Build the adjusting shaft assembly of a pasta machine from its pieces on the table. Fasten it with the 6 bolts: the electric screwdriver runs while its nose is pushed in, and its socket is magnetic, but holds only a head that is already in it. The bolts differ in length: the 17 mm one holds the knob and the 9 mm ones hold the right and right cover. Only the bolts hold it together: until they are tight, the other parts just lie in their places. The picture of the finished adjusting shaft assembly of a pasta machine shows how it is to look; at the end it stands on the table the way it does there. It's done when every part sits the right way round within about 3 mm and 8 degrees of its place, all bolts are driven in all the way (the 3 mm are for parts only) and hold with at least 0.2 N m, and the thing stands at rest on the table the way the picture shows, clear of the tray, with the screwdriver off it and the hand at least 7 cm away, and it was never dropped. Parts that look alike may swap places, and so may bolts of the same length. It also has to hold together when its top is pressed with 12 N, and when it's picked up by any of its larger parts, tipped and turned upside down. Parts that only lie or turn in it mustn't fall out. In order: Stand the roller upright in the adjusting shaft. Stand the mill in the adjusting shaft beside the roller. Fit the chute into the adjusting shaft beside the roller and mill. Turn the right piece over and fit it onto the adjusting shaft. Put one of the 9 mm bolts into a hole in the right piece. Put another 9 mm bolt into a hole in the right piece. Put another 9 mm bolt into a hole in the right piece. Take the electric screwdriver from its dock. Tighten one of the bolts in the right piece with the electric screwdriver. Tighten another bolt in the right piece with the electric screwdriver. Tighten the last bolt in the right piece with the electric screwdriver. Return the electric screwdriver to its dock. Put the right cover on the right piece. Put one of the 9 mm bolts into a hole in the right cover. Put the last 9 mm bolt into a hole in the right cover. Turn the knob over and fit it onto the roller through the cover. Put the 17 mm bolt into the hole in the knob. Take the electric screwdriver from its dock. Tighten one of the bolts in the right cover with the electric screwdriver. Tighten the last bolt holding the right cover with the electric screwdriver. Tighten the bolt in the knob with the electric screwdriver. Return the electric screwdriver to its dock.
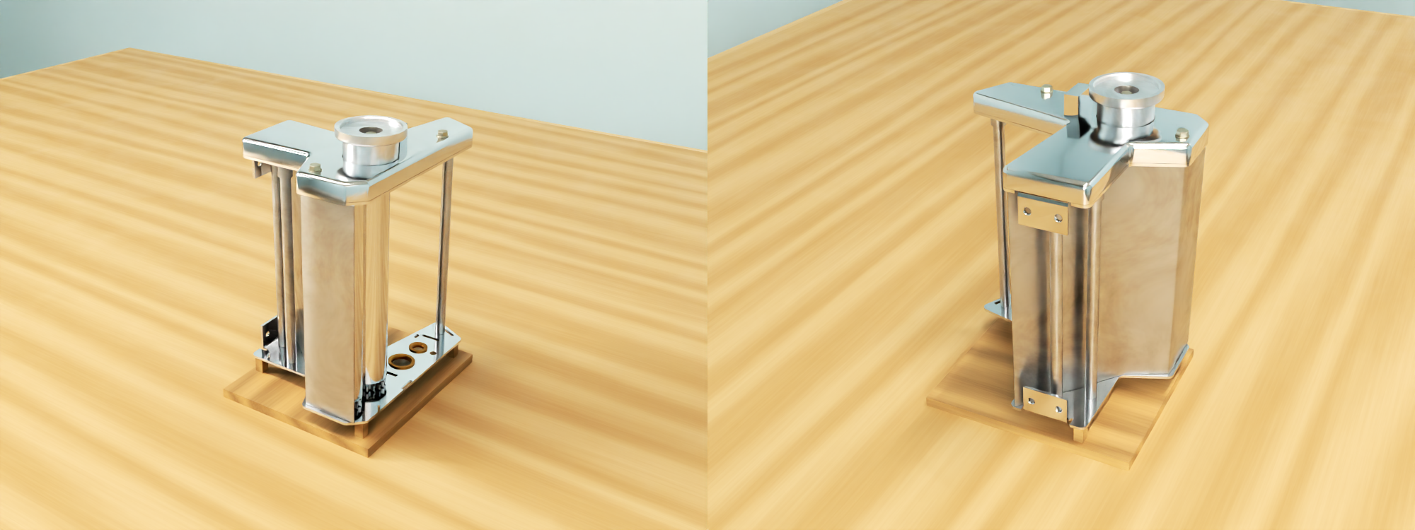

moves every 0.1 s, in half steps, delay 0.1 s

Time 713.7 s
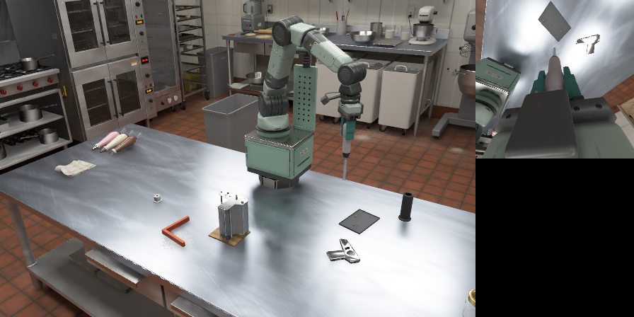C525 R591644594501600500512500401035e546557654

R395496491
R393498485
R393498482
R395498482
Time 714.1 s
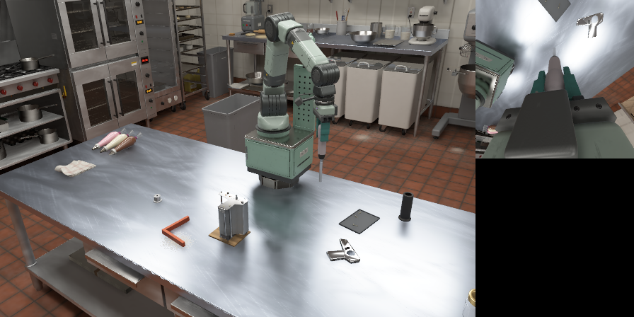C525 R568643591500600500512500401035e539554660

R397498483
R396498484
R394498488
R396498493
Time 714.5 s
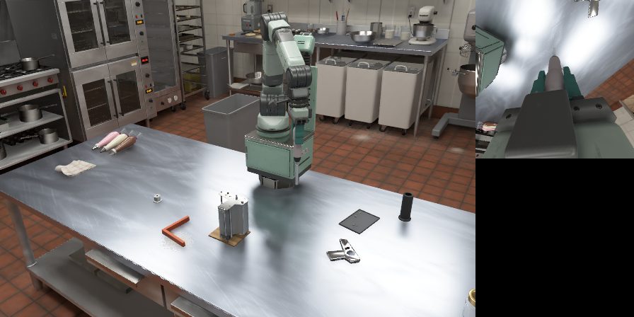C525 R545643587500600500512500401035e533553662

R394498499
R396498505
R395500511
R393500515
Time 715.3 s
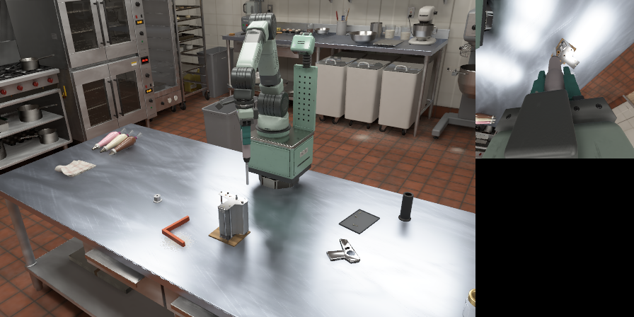C525 R499643592500600500512500401035e522553664

R408506507
R425512503e473514478
R444518500
R469518498
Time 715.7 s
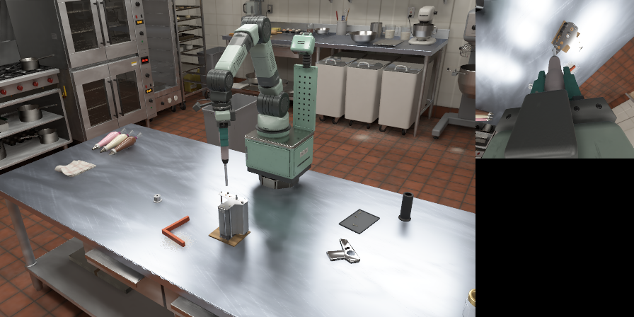C525 R480646593500600500512500401035e515556660

R487516499500500500500
R498512499
hold
hold
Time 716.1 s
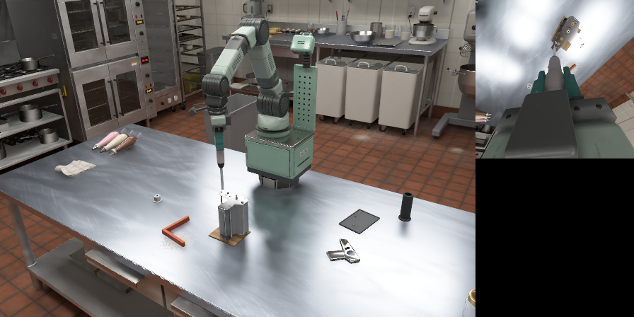C525 R477649593500600500512500401035e513557658

hold
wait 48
R501498503499500502500
R502500504
R506500506497500505500
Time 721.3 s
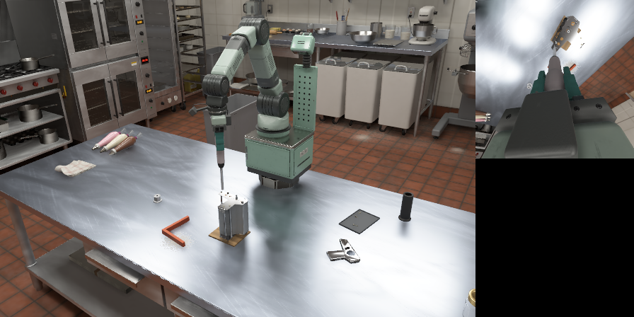C525 R477649593500600500512500401035e513557658

R509502508494500506500
R510502510493500508500
R512502511492500509500
R512502511494500510500
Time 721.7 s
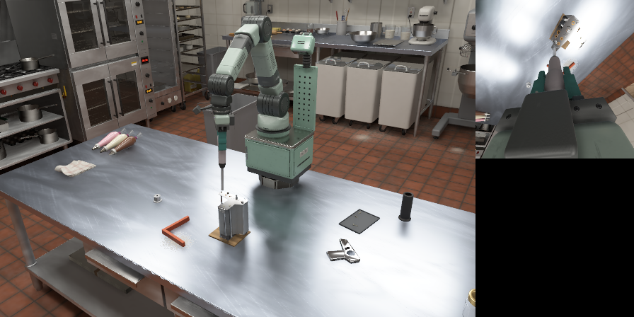C525 R479650595494600495512496401035e516555662

R514502512494500510500
R512500511493498508500
R509500508494500506500
R506500506497500505500
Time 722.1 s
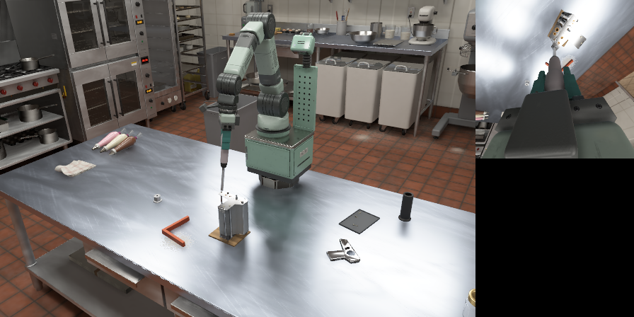C525 R482651598488599490513492401035e520553666

R502500504498500503500
hold
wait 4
R501500498
hold
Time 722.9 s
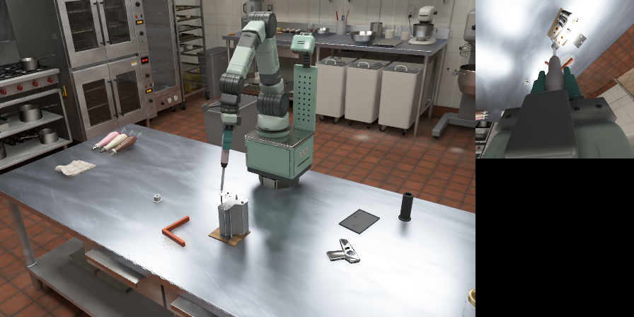C525 R482651598486598489513491401035e522552668

R499502497
R498504499
R498504499
R500504500
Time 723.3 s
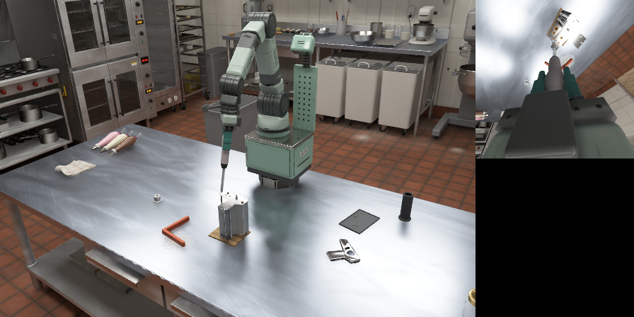C525 R482652598486598489513491401035e521552667

R500504500
R500498500
hold
hold
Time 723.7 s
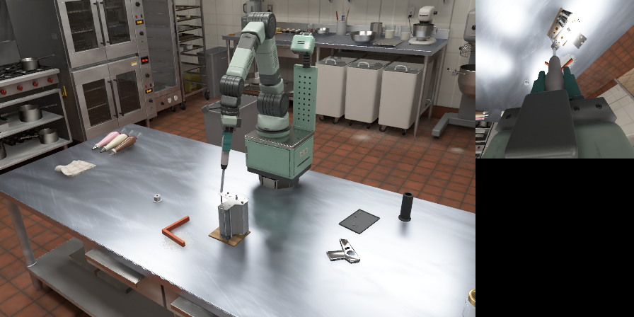C525 R482653598486598489513491401035e521552667

hold
hold
hold
hold
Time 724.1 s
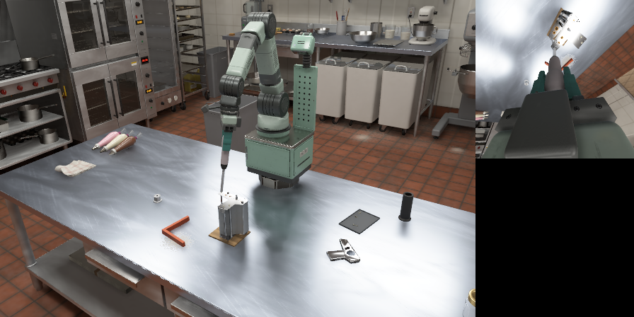C525 R482652598486598489513491401035e521552667

R500500500
R499506497
R499512497
R498514499
hold
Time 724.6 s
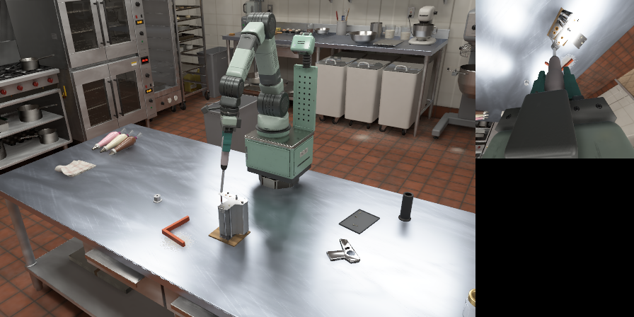C525 R482653597486598490513492401035e521553666

R498508499
hold
hold
hold
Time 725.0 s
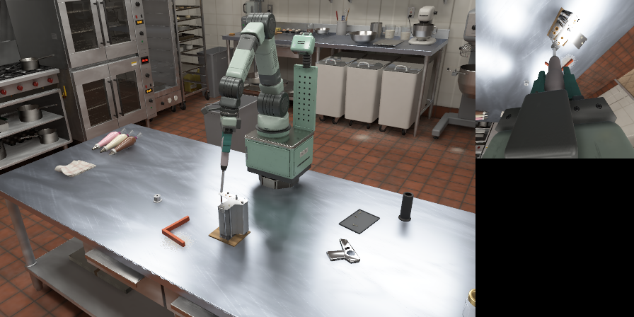C525 R482654597486598490513492401035e520553666

hold
hold
hold
R500506500
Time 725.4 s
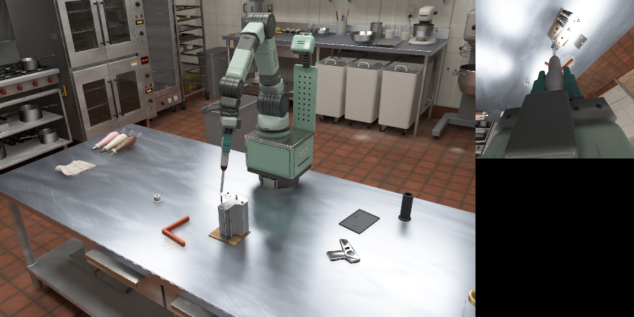C525 R482654597486598490513492401035e520553666

hold
hold
hold
hold
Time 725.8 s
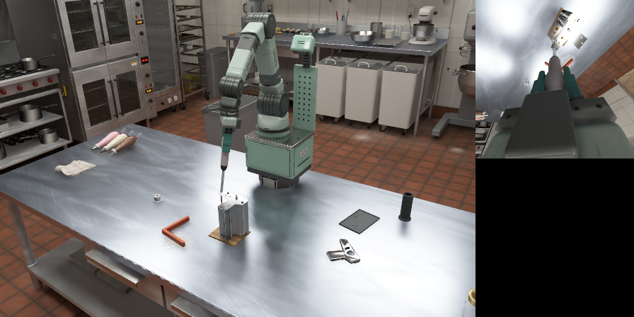C525 R482654597486598490513491401035e521553666

hold
R500500500
R500496500
R497500498499500497500
